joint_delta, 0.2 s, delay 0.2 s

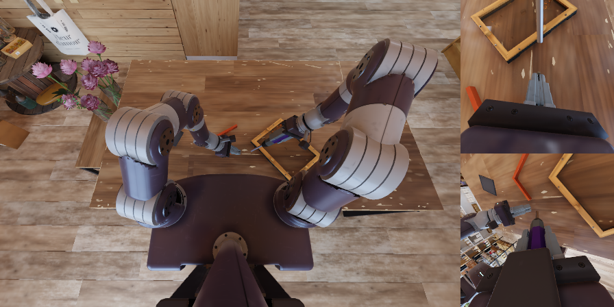R joints 24 13 51 100 49 43 -68, 338 -190 243, 0 55 -83, 0 -83 -55, 31. L joints -15 38 75 61 101 41 -6, 343 -36 83, 1 -68 -74, -98 15 -15, 2. Torso joints 822. Base. Head 0 68. Camera 0 -1 913, 37 0 -93, 0 -100 0

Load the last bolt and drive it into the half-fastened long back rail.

R501500499500499503500469 L446530475505555505614498 B500500500
